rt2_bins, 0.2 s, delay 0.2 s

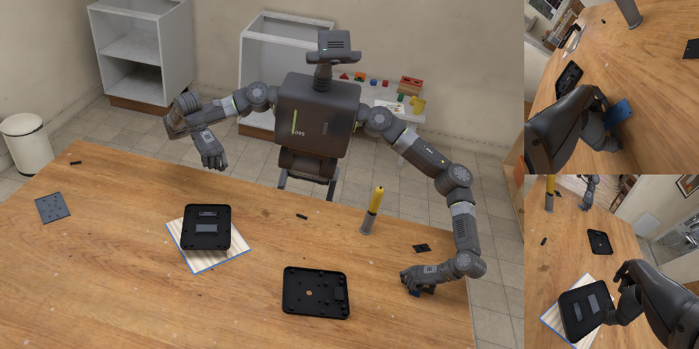R 380 -269 294, 0 0 -100, 50 86 0, 23, tips 16 20 106, 17 74 108, 6 43 75, -10 40 66, -22 39 59. L 413 469 -1, 9 -1 -100, 14 99 0, 27, tips 16 -18 107, 16 -75 108, 7 -44 74, -10 -40 66, -21 -39 60. Base. Camera 1323 106 1126, -75 -17 -65, -27 96 7

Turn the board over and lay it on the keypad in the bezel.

0 128 128 128 128 128 128 193 128 128 128 128 128 128 128 128 128 128 128 128 128 128 128 128 128 128 128 128 128 210 128 127 128 128 131 128 128 128 128 128 128 128 128 128 128 128 128 128
